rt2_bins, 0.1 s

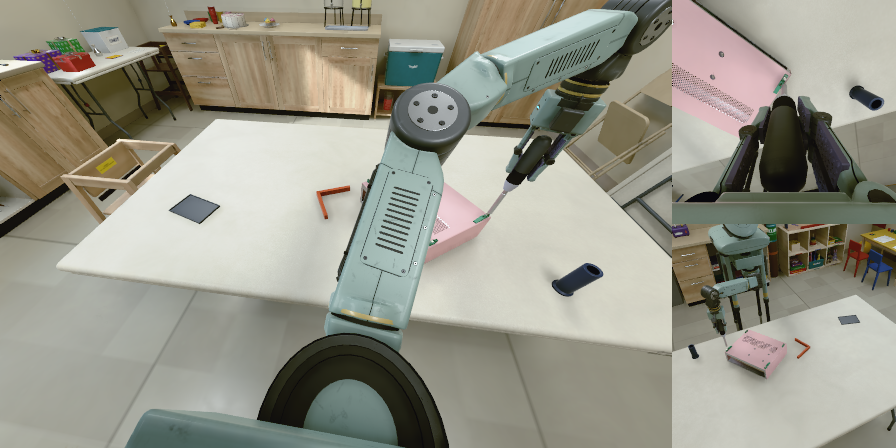R 722 -355 274, -4 2 -100, -35 -94 -1, 32. Base. Camera 234 10 574, 65 9 -75, 13 -99 0

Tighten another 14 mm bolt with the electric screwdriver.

0 131 127 126 128 128 128 255 128 128 128
